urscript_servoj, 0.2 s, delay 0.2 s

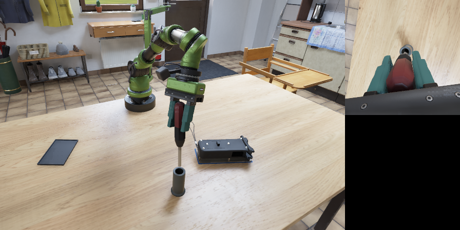R joints 36 48 -38 43 -13 93 -156, 340 -496 253, -5 -35 -93, -93 35 -9, 34. Camera 453 -982 584, -22 83 -52, 96 28 3
servoj([0.6246, 0.8438, -0.6616, 0.7522, -0.2309, 1.6271, -2.7295])
rq_move(162)

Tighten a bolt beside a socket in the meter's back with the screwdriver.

servoj([0.6290, 0.9069, -0.7211, 0.6219, -0.2971, 1.8645, -2.5645])
rq_move(254)
